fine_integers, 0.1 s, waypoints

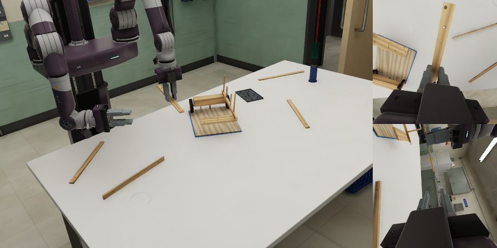R 481 -69 220, 66 75 0, 0 0 100, 28. L 468 133 229, 1 0 -100, -30 -95 0, 18. Base. Camera 1563 -580 794, -72 51 -47, 61 79 -8
48050,-6915,22016,6733,18008,18054,2803,46757,13348,22909,31040,-4730,144,1810,0,0,0

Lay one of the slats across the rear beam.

48060,-7086,21991,6730,18010,18052,2803,46763,13179,22926,31040,-4727,141,1456,-6,4385,39
